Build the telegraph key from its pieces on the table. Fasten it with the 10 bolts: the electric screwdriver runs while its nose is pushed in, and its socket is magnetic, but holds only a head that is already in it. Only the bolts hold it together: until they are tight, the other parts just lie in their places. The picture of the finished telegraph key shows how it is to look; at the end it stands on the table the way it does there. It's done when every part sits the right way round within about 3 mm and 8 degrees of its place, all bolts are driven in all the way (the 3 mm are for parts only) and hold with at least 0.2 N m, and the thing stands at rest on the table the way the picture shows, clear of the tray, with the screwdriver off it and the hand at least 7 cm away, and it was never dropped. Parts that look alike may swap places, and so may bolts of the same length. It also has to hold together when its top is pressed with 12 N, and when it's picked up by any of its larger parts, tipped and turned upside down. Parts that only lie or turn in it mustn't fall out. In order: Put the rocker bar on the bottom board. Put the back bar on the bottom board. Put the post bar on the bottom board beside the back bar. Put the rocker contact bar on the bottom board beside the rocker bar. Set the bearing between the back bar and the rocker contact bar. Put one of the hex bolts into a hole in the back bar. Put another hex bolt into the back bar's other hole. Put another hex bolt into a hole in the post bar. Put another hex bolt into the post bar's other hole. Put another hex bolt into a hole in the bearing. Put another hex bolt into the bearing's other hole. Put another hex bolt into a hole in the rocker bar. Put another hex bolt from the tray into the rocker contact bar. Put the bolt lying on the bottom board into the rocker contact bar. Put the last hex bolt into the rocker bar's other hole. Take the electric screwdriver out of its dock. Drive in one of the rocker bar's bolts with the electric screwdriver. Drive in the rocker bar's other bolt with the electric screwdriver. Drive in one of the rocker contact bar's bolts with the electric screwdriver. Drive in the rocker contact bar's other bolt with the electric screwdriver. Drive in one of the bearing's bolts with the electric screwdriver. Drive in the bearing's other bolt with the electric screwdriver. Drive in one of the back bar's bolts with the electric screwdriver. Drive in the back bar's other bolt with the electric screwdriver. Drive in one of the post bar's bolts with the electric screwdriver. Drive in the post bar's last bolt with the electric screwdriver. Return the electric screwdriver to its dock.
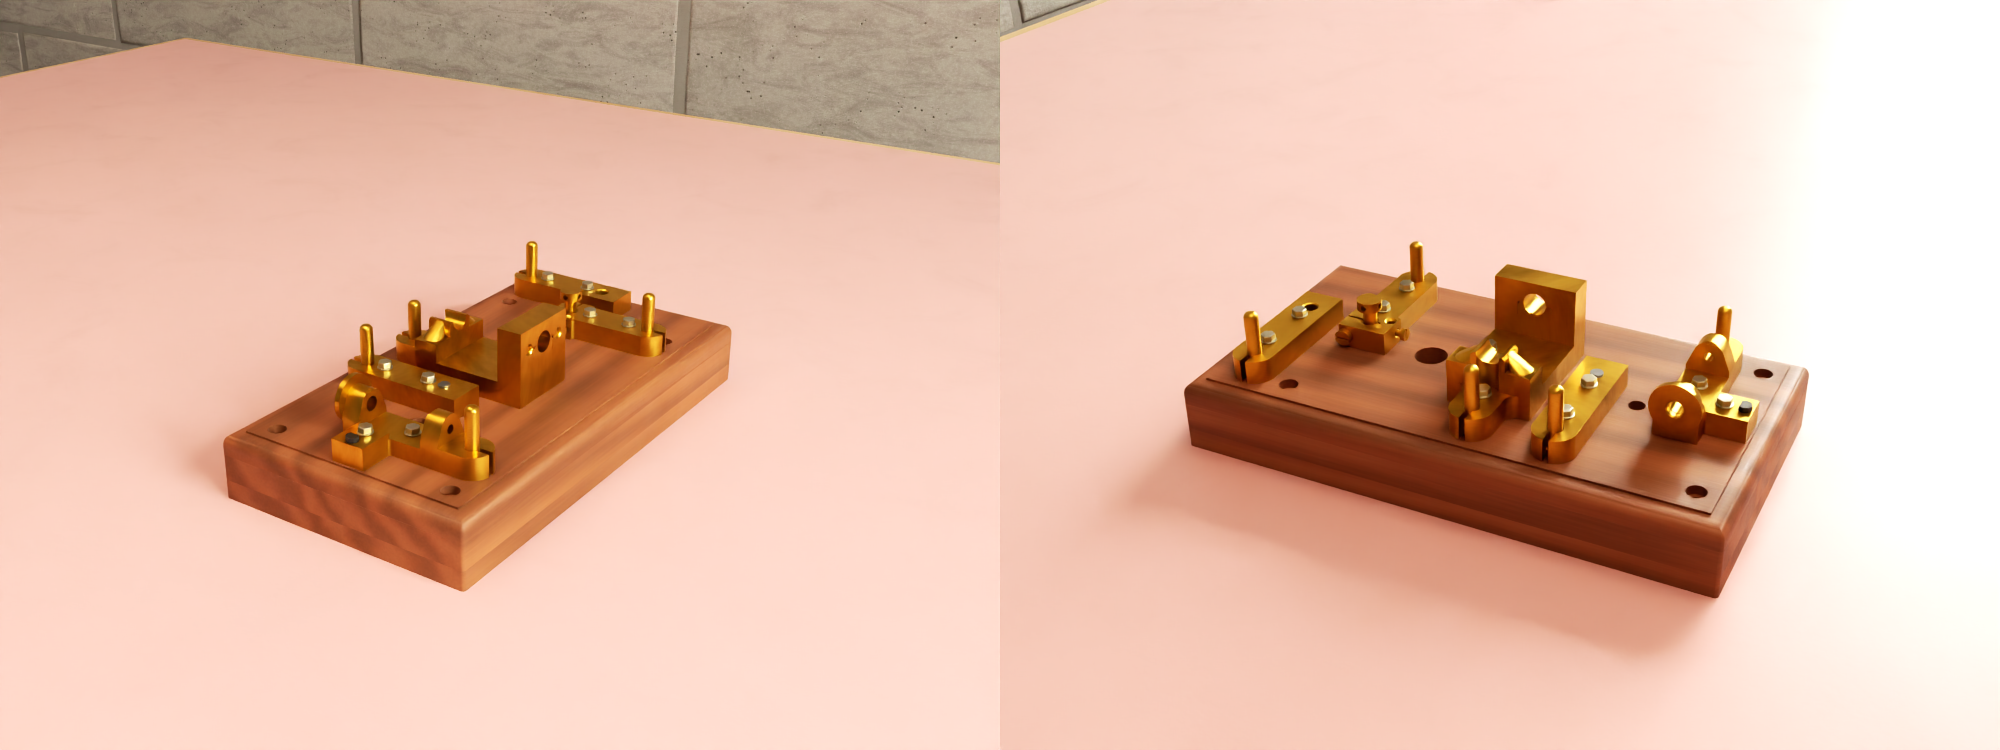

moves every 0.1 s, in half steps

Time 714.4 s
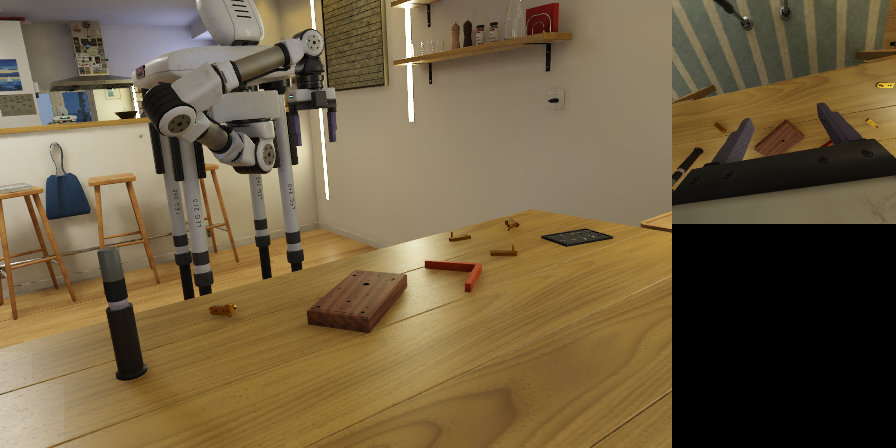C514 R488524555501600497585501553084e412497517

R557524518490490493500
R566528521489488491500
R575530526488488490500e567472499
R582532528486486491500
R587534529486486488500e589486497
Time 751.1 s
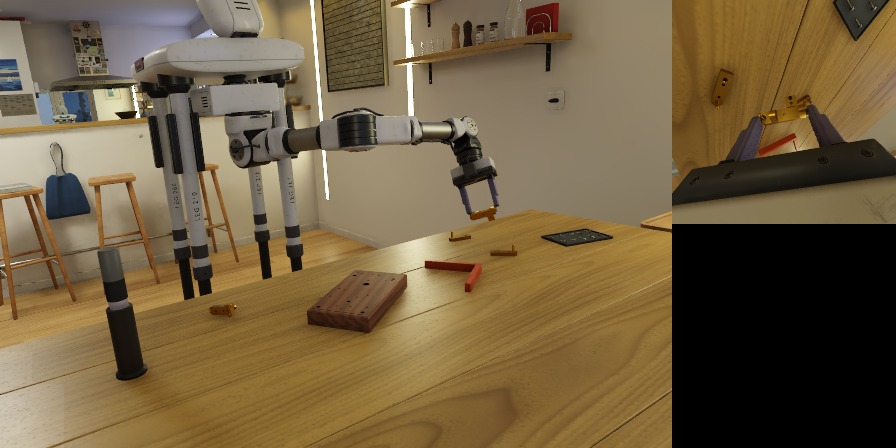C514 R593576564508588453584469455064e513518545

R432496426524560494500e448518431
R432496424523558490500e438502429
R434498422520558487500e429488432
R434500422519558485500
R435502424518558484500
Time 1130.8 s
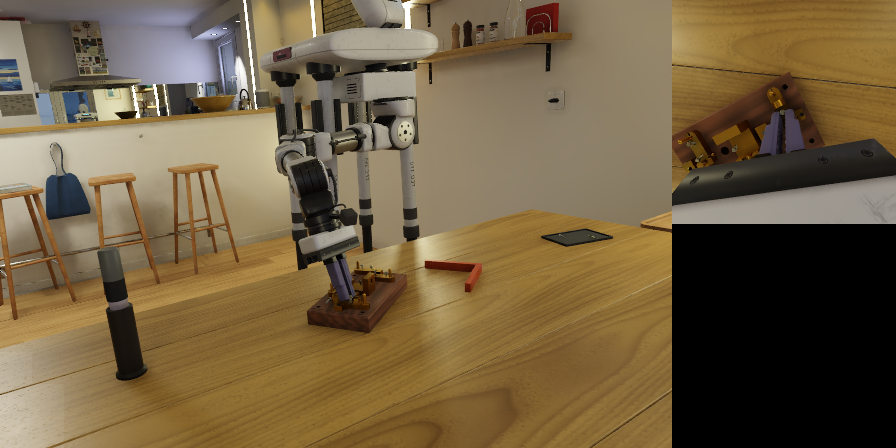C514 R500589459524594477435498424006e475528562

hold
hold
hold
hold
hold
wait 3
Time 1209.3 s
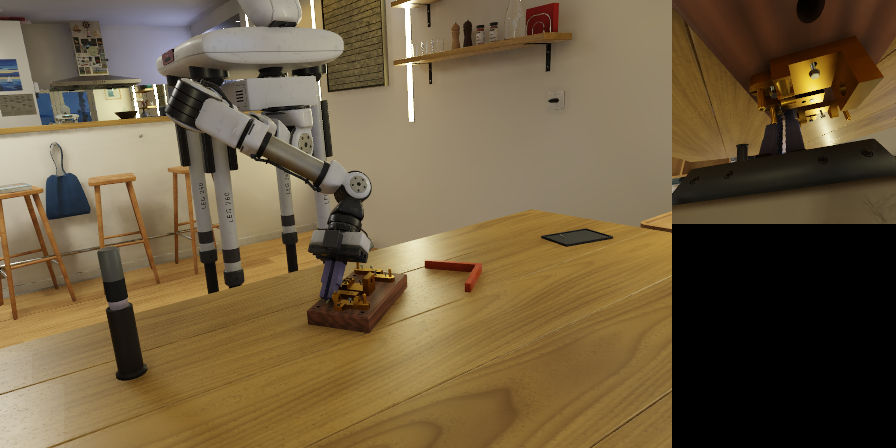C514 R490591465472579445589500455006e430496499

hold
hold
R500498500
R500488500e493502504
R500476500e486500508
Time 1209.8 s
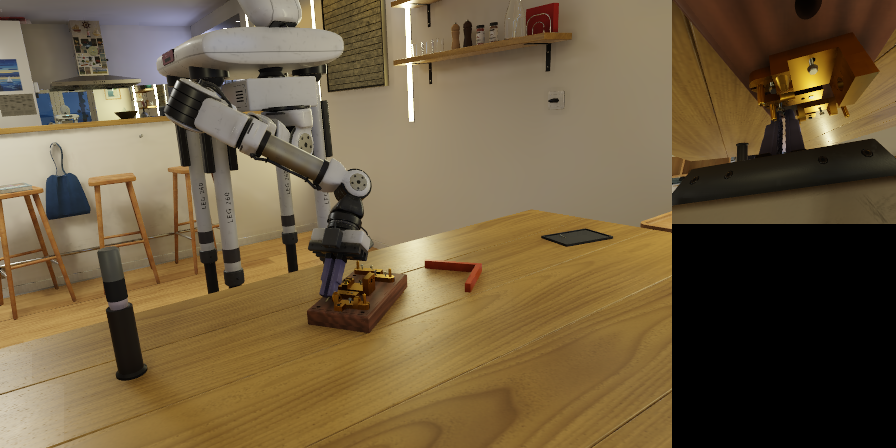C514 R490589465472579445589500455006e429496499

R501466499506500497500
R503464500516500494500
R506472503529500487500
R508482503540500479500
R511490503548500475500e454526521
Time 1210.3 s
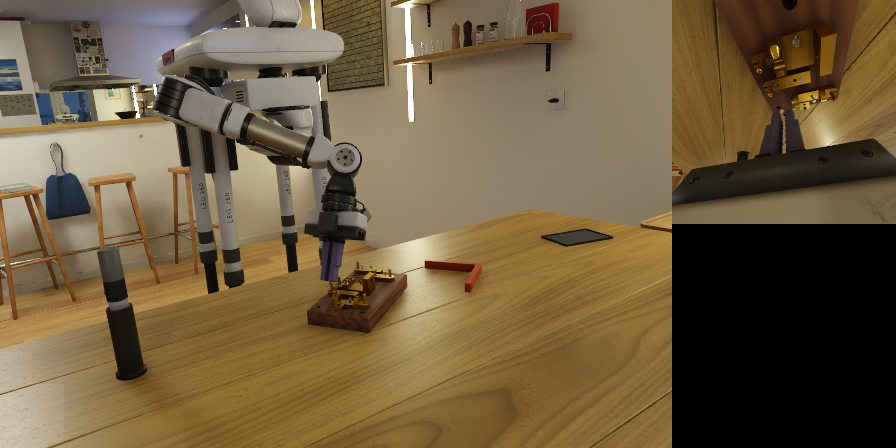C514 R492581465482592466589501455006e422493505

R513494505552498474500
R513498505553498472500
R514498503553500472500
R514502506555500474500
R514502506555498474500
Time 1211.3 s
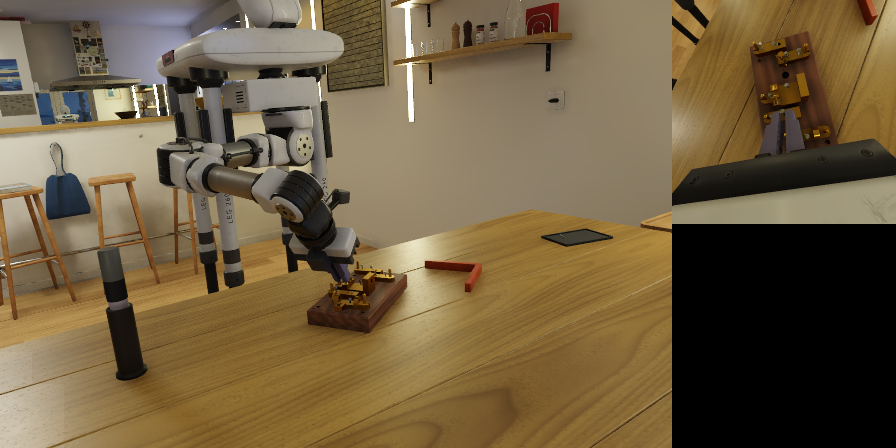C514 R499582468527578557590500457006e419525499

R508516503527500488500
R504520502514500495500
R500518500
R497510500500500500500
hold
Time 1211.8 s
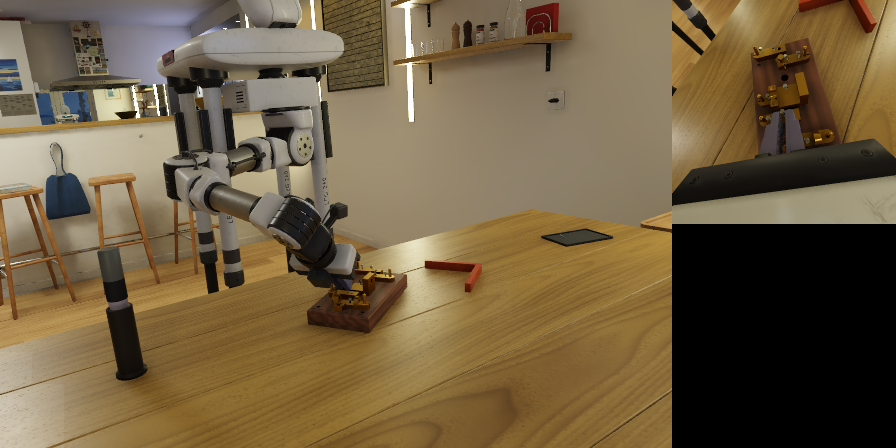C514 R499586468530571564591500457006e422532498

hold
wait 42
R501500499
R504502499
R504504499
R503506500
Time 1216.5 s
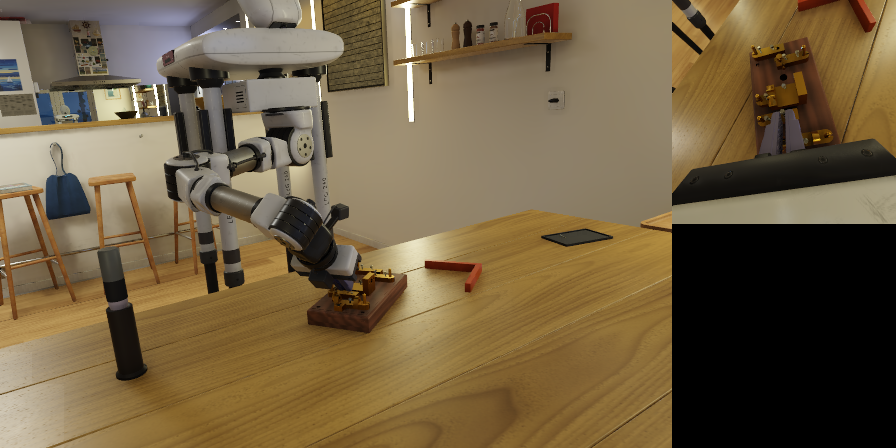C514 R500586468530571564591500457006e423532498

R500504500
R500504500
R500504500
R500504500
hold
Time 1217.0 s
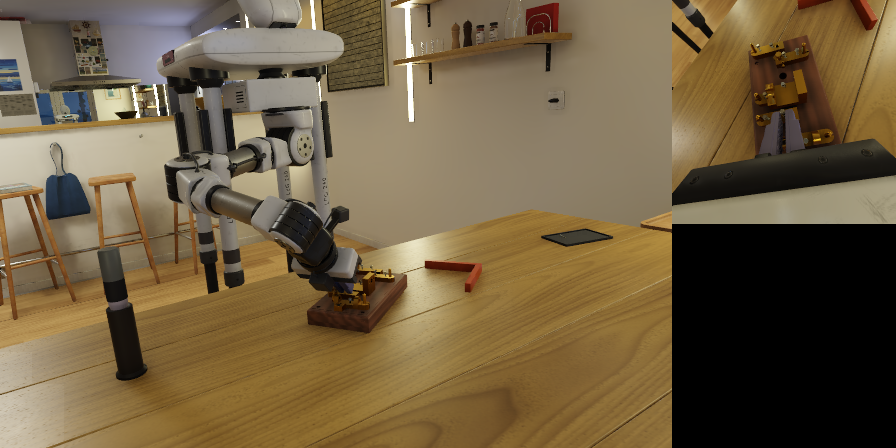C514 R500587468530571564591500458006e423533498

R500504500
R500504500
R500500500
hold
hold
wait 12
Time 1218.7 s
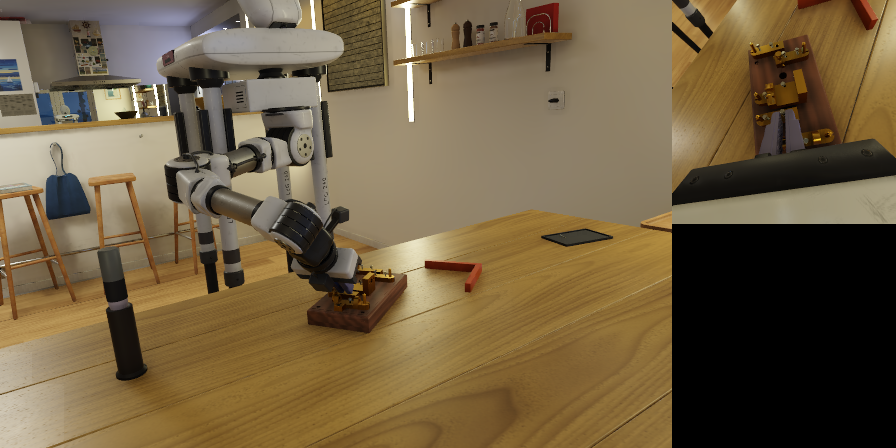C514 R500588468530571564591500457006e423533498

R500498500
R500492500
R501492501
hold
hold
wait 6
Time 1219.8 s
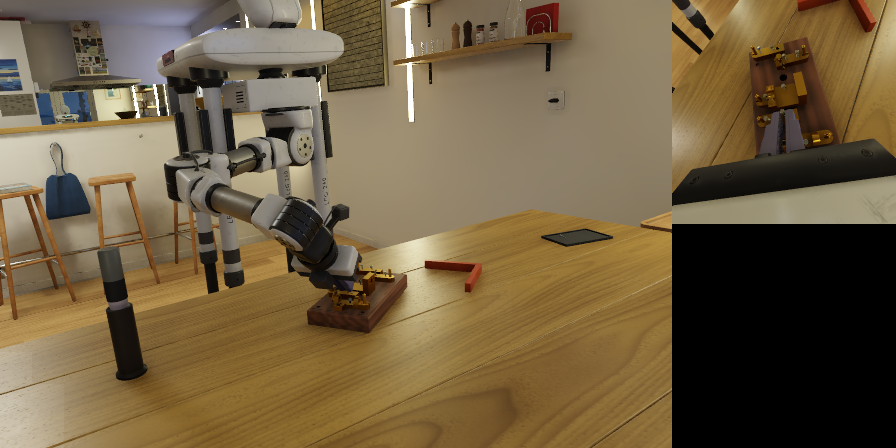C514 R500586468530571564591500457006e423532498

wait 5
R499500499
R496502498
hold
hold
R500504500
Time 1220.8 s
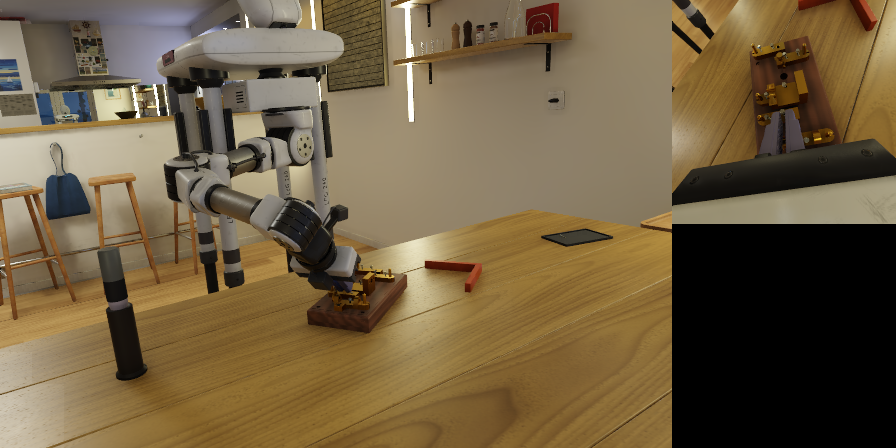C514 R500587468530571564591500457006e423533498

hold
R500504500
R500504500
R500504500
R500506500
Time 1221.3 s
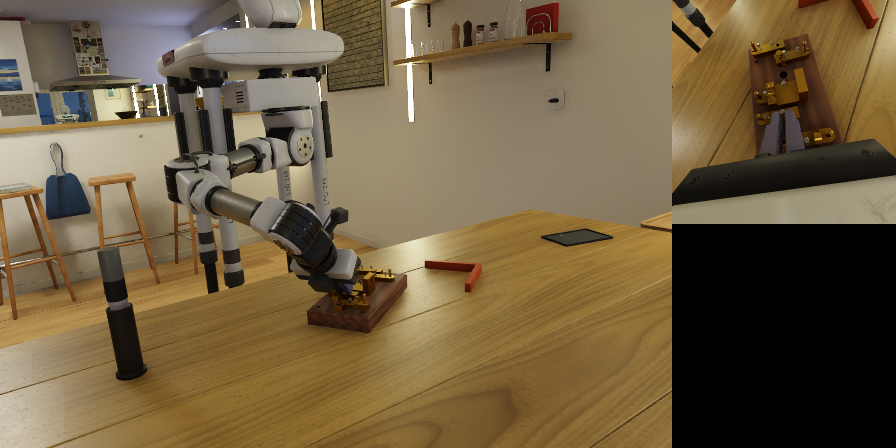C514 R500588468530571564591500457006e423533498

hold
hold
hold
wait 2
Re500540506
hold
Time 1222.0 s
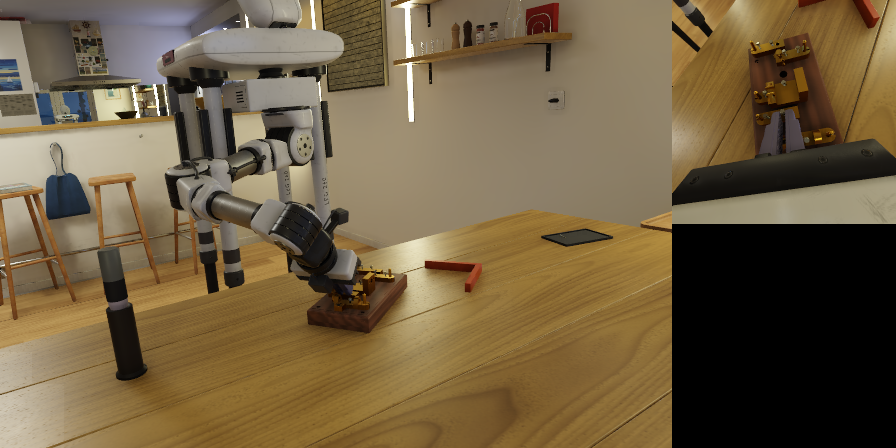C514 R500588468530571564591500457006e423537498

hold
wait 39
R500502500
hold
R500502500
hold
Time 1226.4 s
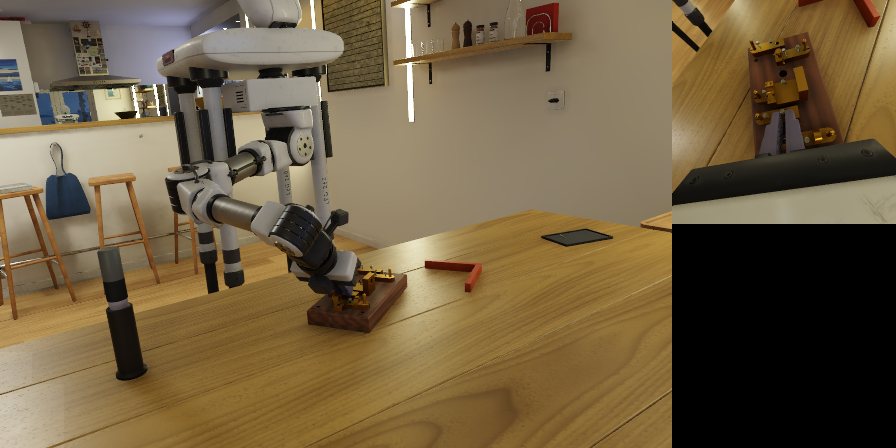C514 R500589468530571564591500457006e423539498

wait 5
R500500500500500500514
R500500500500500500504
hold
hold
R500500500500500500497
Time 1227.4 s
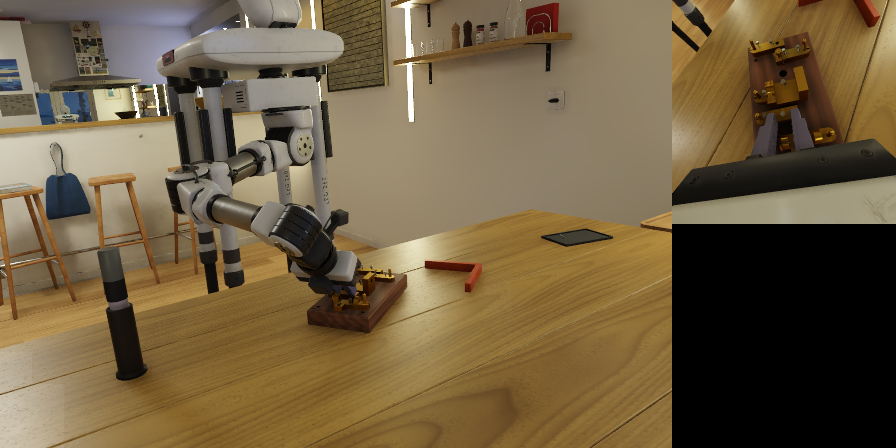C514 R500589468530571564591500457016e423539498

hold
hold
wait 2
R500500500500500500497
hold
hold
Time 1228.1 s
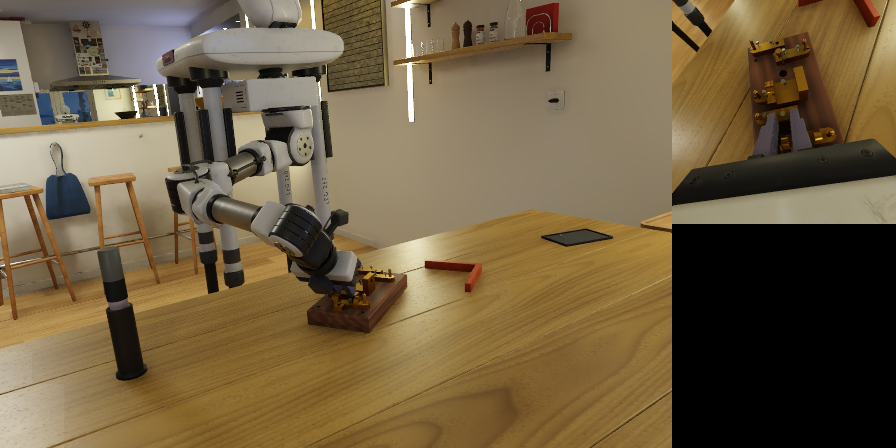C514 R500589468530571564591500457017e423539498

hold
hold
R500500500500500500497
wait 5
R500500500500500500503
hold
hold
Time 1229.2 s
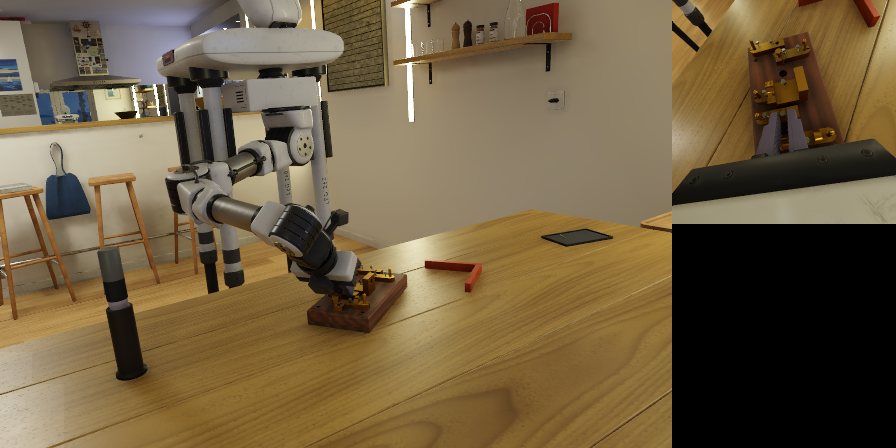C514 R500589468530571564591500457011e423539498

hold
R500500500500500500503
R500500500500500500497
hold
hold
hold
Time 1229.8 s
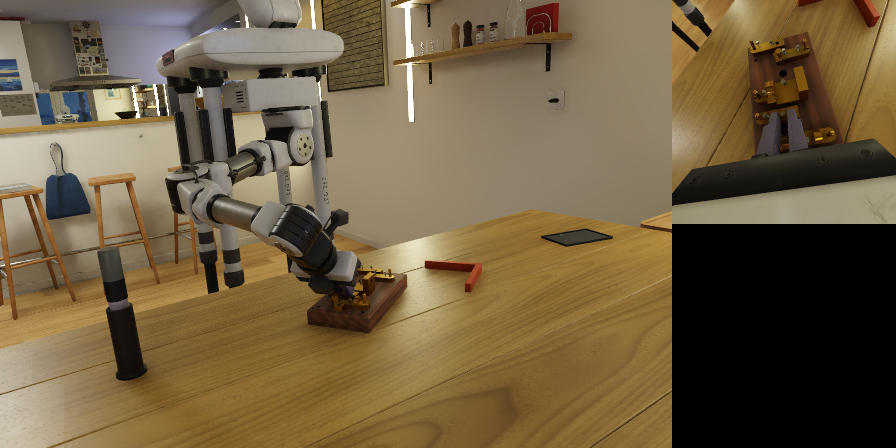C514 R500589468530571564591500457011e423539498

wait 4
R500500500500500500503
hold
hold
hold
R500500500500500500497
hold
hold
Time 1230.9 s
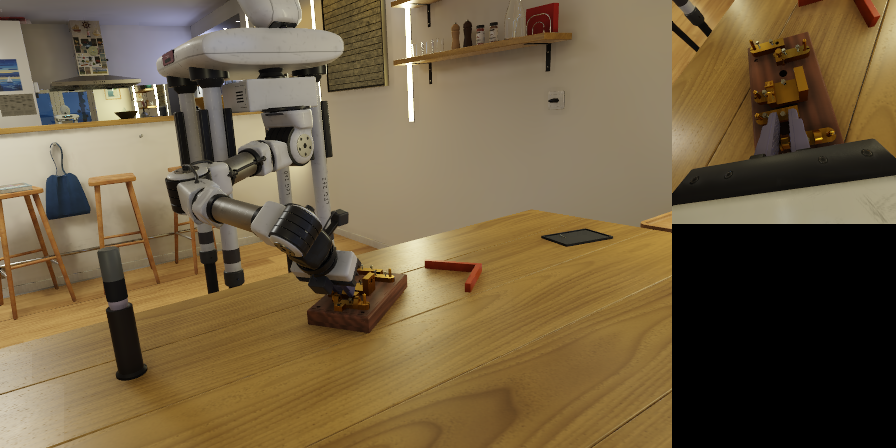C514 R500589468530571564591500457012e423539498

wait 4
R500500500500500500503
hold
hold
hold
R500500500500500500497
hold
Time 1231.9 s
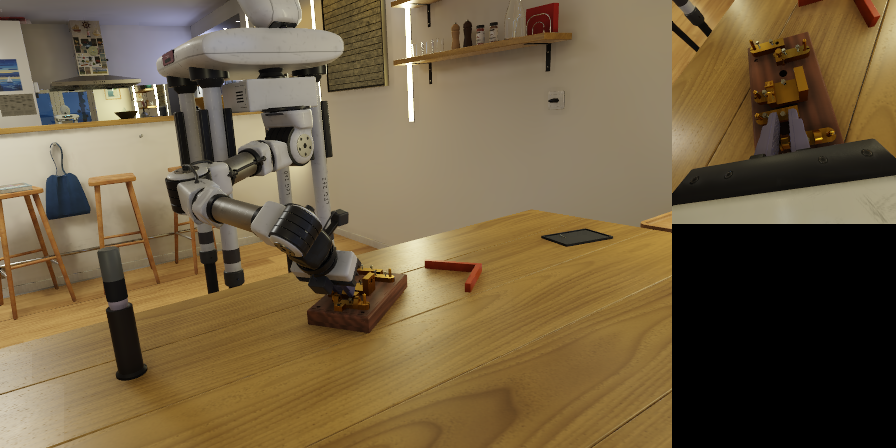C514 R500589468530571564591500457014e423539498

hold
R500500500500500500497
hold
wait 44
R500492500
R501480499
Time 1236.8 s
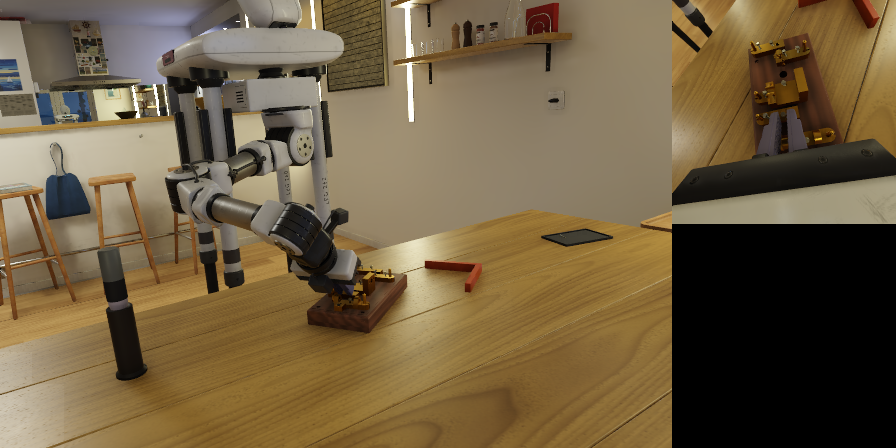C514 R500588468530571564591500457011e423538498

R501464499
R501452501
R518454513494496503500
R541464530487494507500
R562474544481490509500
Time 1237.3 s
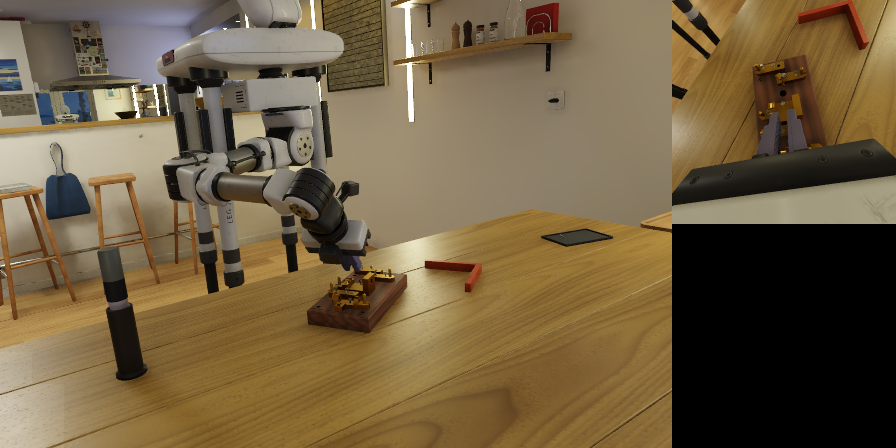C514 R506577472525576560592501460011e423532498

R572480548477488510500
R579488550476488509500
R583492549474488507500
R581496550474488507500
R579500553474488507500
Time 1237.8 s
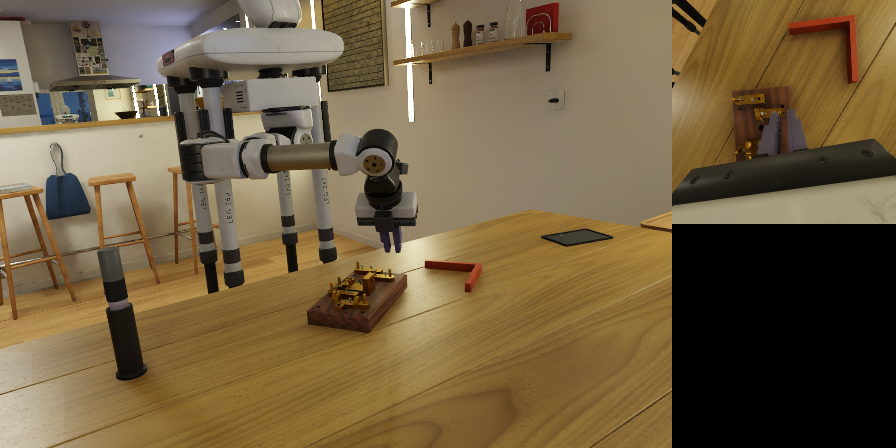C514 R527574486512590542596501471011e433523492

R579502553474490507500
R580500549474490505500
R581500550474488505500
R581502550474488505500
R581500553473488503500
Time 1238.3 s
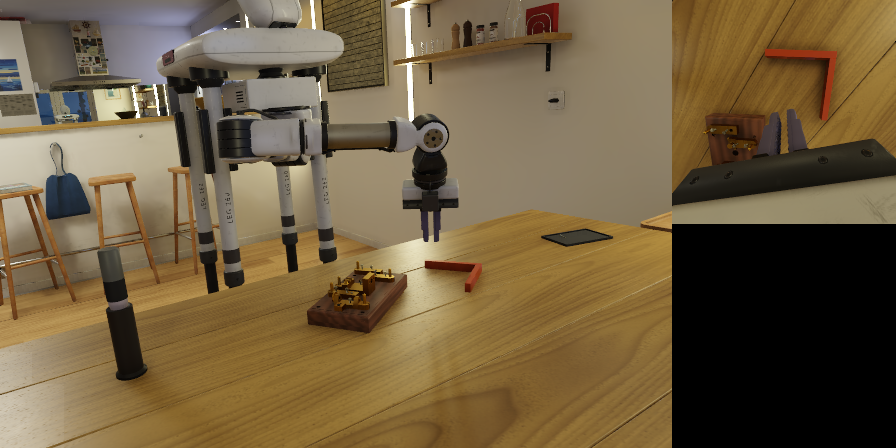C514 R549575500503598520598501482011e454514487

R579498553473488503500
R577498554473488503500
R577498554473488503500
R579498553472488502500
R581498553472488502500
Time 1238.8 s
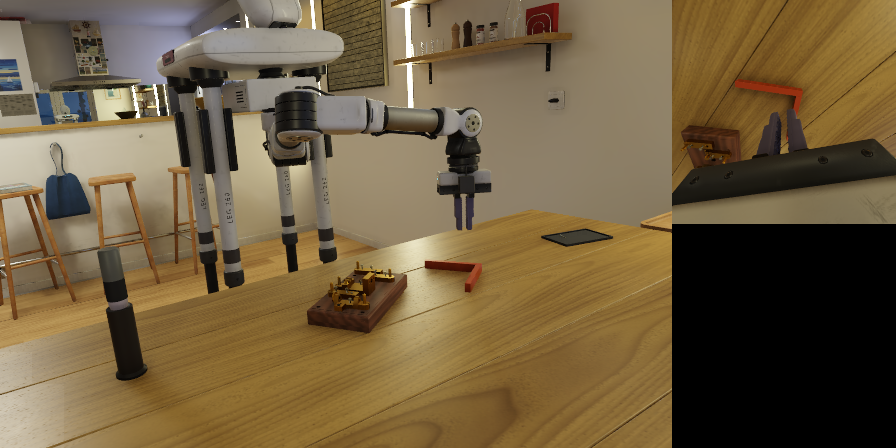C514 R571574515499600494600500493011e483505489

R583498554473488500500
R587498553473486500500
R586498552472486499500
R584496553472488499500
R584498553472488499500
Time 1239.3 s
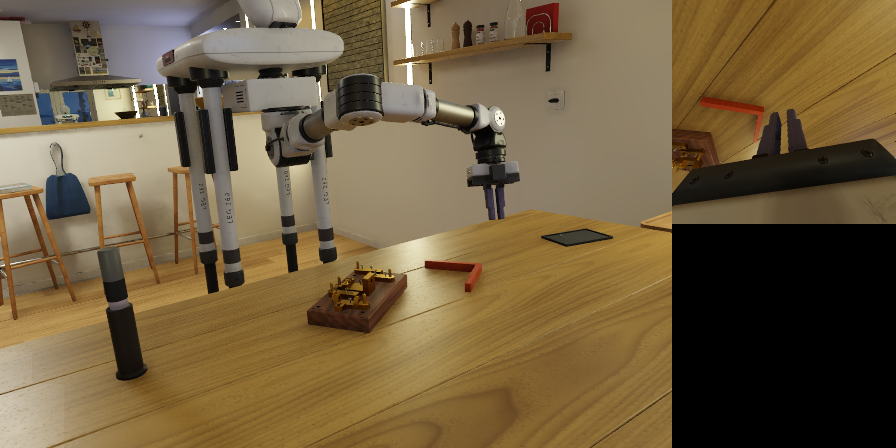C514 R594574529501595468600501505011e514500502

R586500554470488497500
R583502554472486496500
R581504553472486496500
R580506551472488496500
R583506554472488493500
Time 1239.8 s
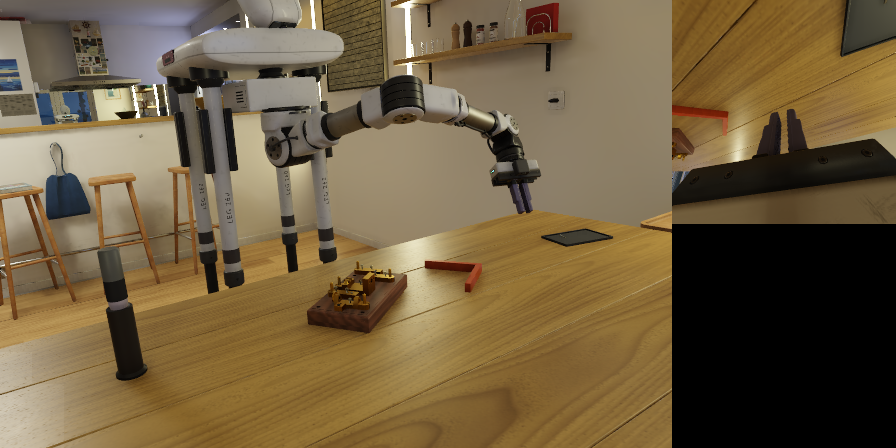C514 R614575542507584447599501515011e538501523

R585504557472486493500
R587500559472486493500
R584504556472486493500
R583508551471486492500
R577514548473486492500
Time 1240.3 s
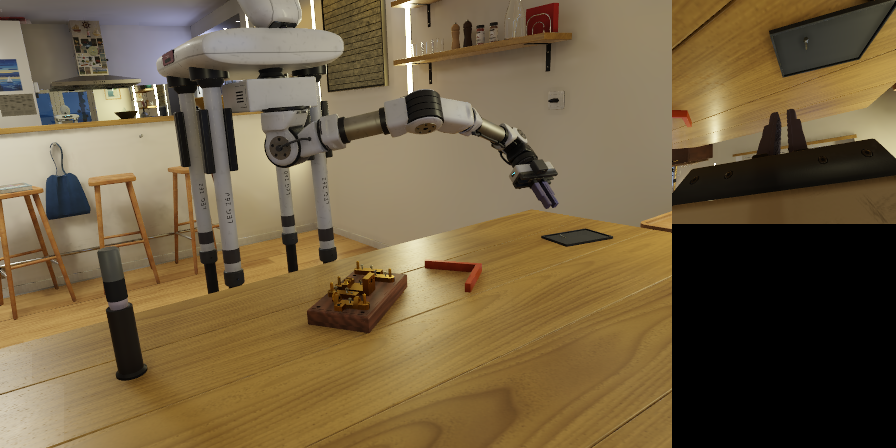C514 R640576559521565427596500528011e554509551

R572518548476488492500
R551530535483492494500
R525544518492494497500
R507542502
R501532499
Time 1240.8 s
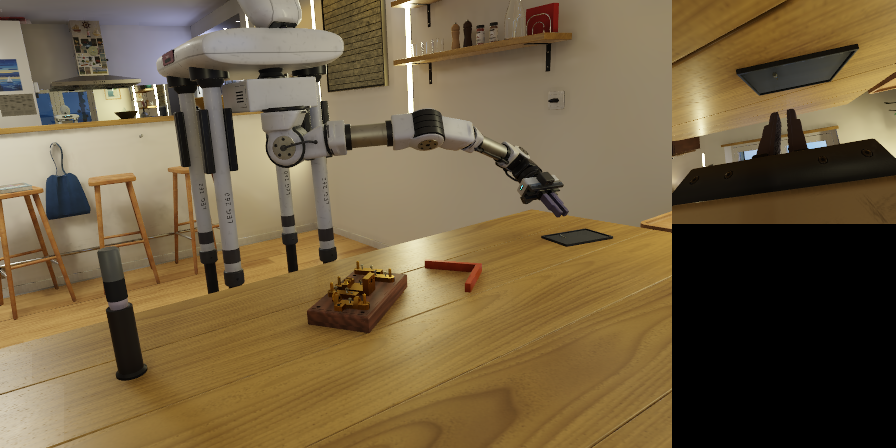C514 R649584565527556422594501533011e558521568

R500518500
hold
hold
hold
hold
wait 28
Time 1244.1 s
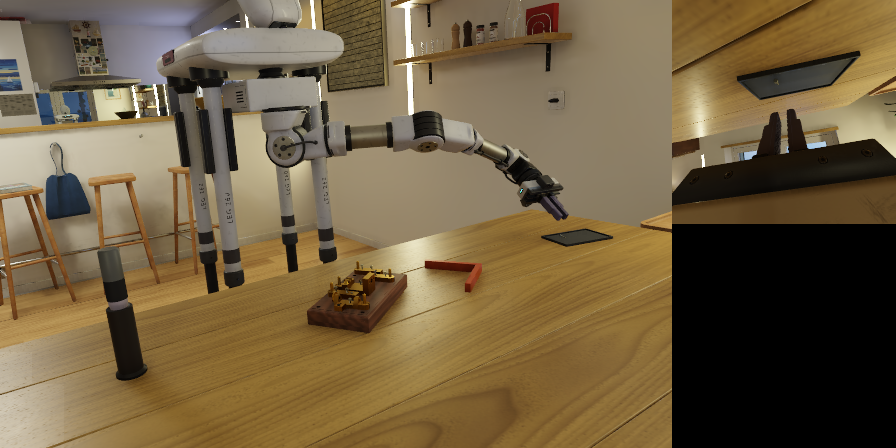C514 R648586565527556422594500534011e558522568

R501516499
R500540497
R500548497
R499536499
R499522499
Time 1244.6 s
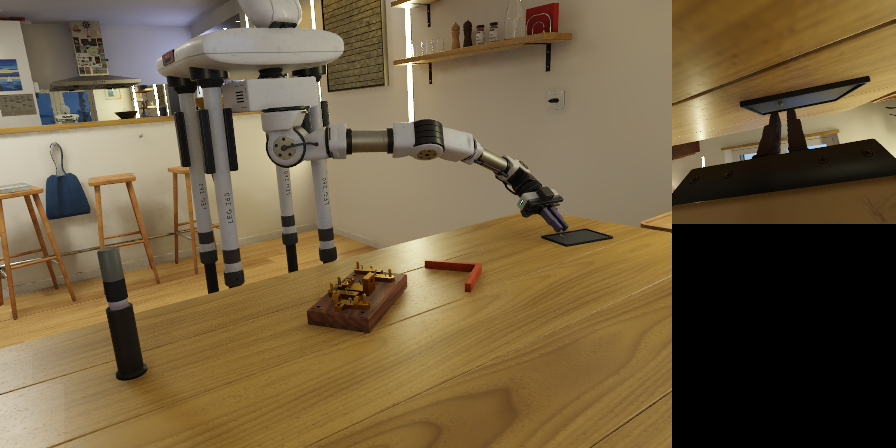C514 R648595565527556422594500533011e558528570

R500516500
R500512500
R500506500
R500504500
R500502500500500500497
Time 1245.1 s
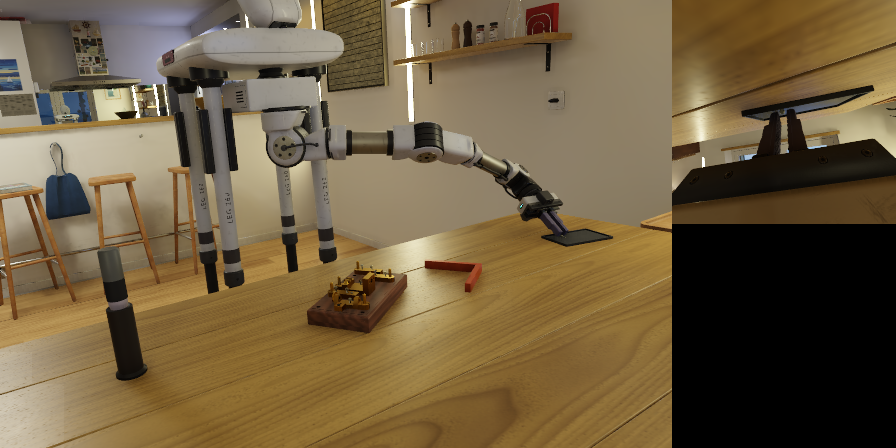C514 R648597565527556422594500533011e558530571

R500502500
hold
R500500500500500500497
hold
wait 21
R500490500
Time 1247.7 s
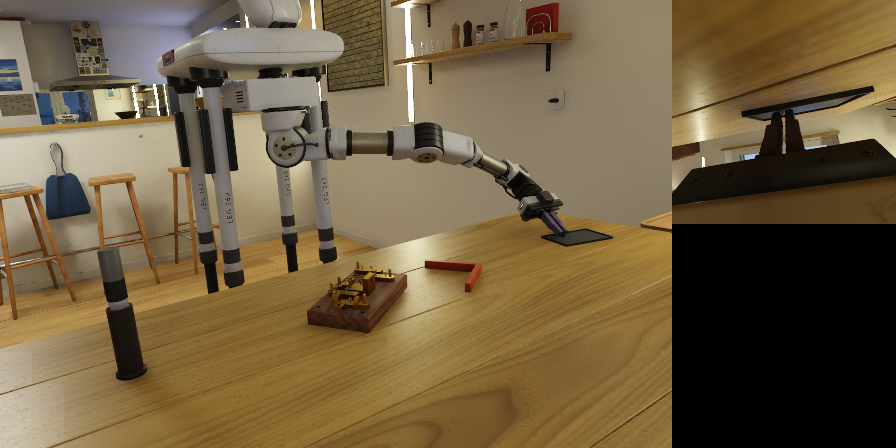C514 R648597565527556422594501533006e558530571

R500476500
R500460500
R499450499
R489444491503502500500
R475444479507506502500
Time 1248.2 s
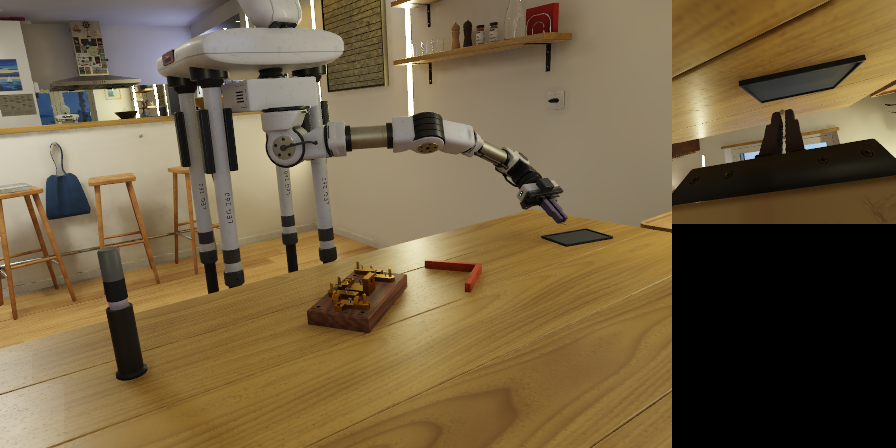C514 R647586564527557422594500533006e558522567

R452454460514508503500
R431470449520510506500
R419480442521514508500
R418486440522514507500
R416490439522514507500
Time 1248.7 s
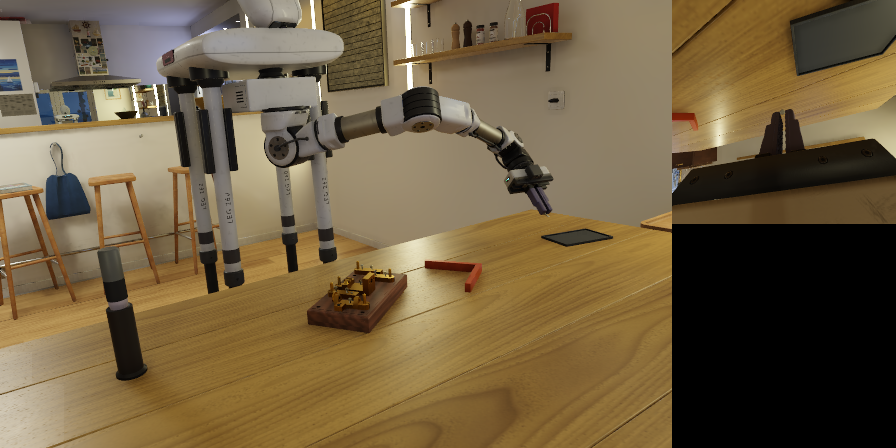C514 R630578551517570431597500524006e550506542

R415492437522514507500
R415494440524514505500
R415496443524512505500
R415500440524514505500
R415504437522514504500
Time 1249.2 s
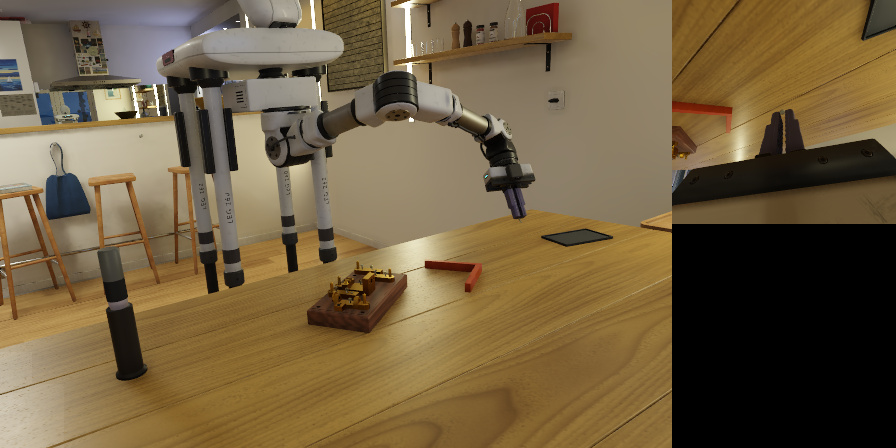C514 R609576536508583444599500514006e532499517

R415502440522514504500
R415498443522512504500e407510423
R416498444524512502500
R417502443524514502500
R419500444523514501500e399510449
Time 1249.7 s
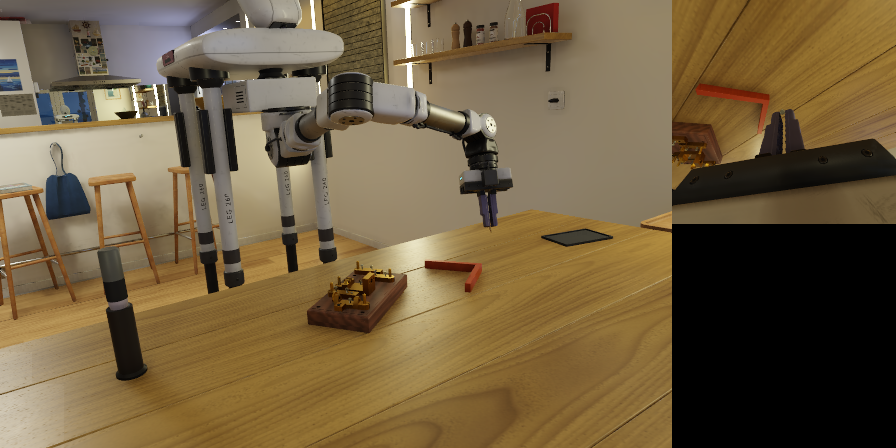C514 R584576519500594465600500501006e506499498

R421500447521512499500
R422502444521512499500
R422502444523512501500
R420502440523512501500
R422500439523512498500
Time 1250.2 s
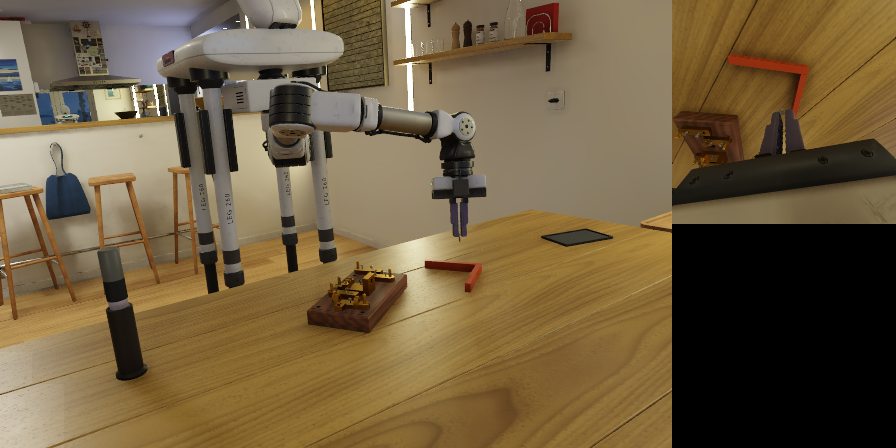C514 R562576504498599485599501490006e477502489

R422498439521512497500
R423498440521512497500
R426500443521512497500
R424504445521512497500
R422502444521512497500
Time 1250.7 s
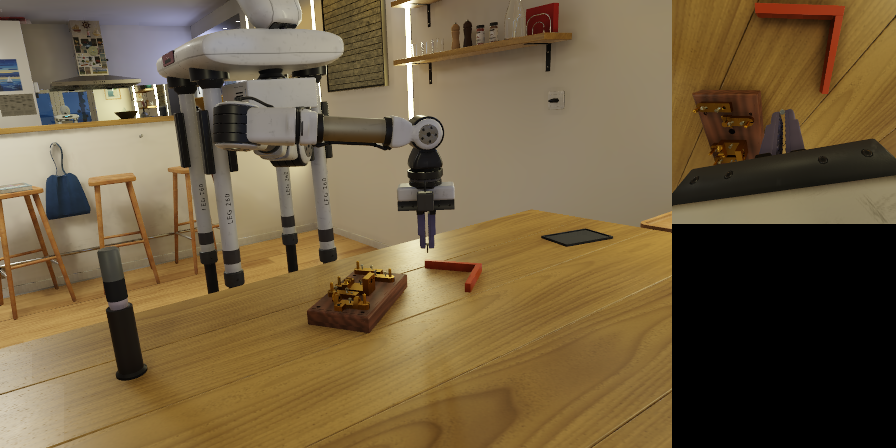C514 R541576488501600505598500479006e450508488

R419500444521512497500
R420502446520512495500
R422504444520512495500
R422502444520512495500
R422502444520512495500e453514519
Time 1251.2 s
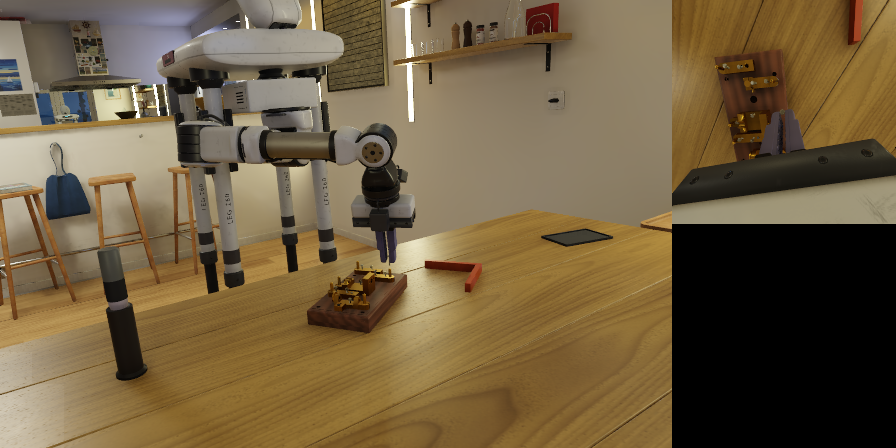C514 R522577474507597523595501469006e431516493

R422504444520512492500
R423506443520510492500
R427510445519510494500
R434512452516510494500
R455524466510506496500
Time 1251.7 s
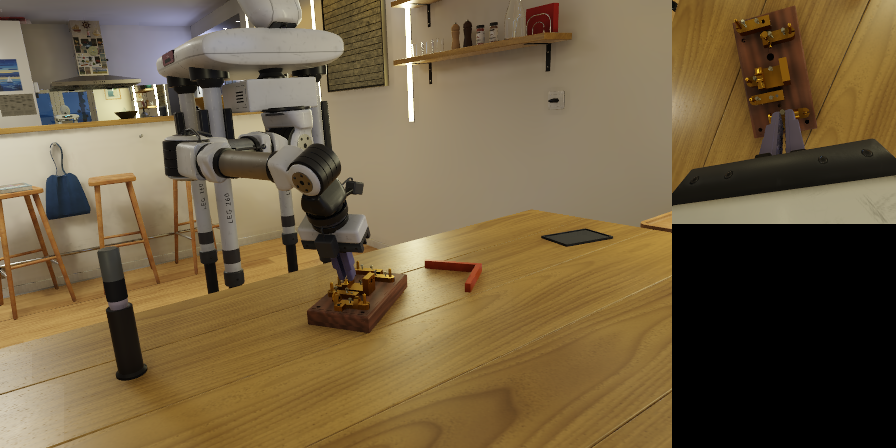C514 R499578458518590540591501458006e423522497

R477532481504504499500
R492530491503502500500e503510497
R497522497
R501512499
hold
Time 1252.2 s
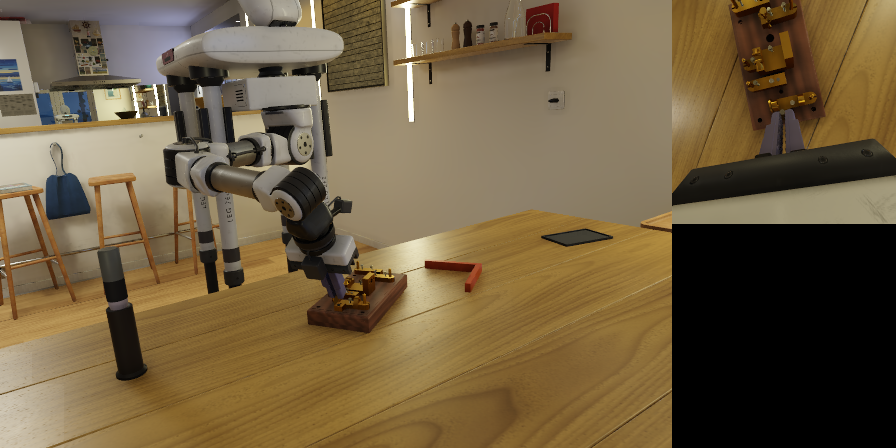C514 R496585455519588542590501457006e424525497

R500500500
hold
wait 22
R500502500
hold
R499504499
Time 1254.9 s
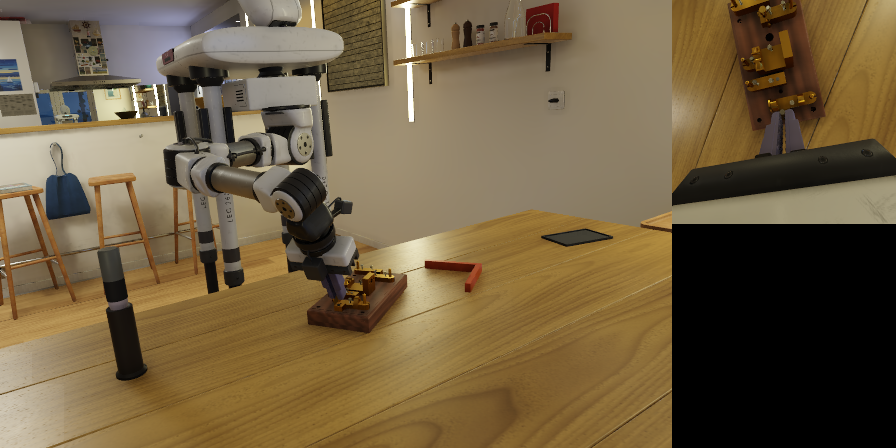C514 R496585455519589542590501457006e424525497

R499506499
R500508500
R501506501
R500504500
R500504500
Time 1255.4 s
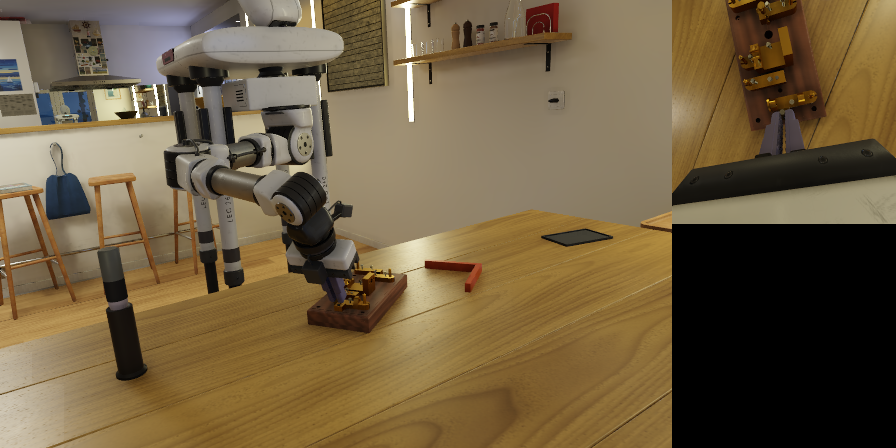C514 R496587455519589542590501457006e424526497

R500504500
R500504500
R500504500
R500504500
R500504500
